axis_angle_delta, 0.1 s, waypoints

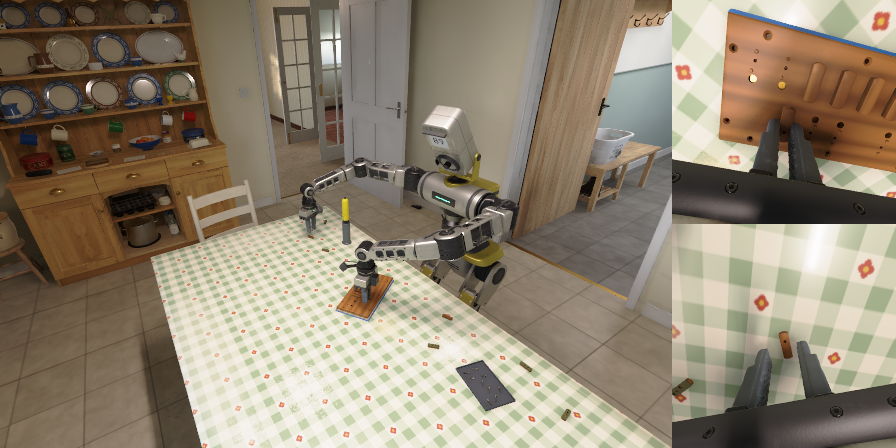R 411 -562 56, -1 0 -100, 93 37 -1, 28. L 496 14 39, -1 0 -100, -87 -49 1, 11. Base. Camera 1138 885 936, -46 -76 -47, -84 54 -5

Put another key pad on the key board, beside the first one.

right position: 0.2 -0.2 -1.8; rotation: -0.31 -0.82 -0.48 0.4
left position: 0.0 0.0 0.0; rotation: -0.04 0.43 -0.90 0.6; gripper: 0.0
base: 0.0 0.0 0.0
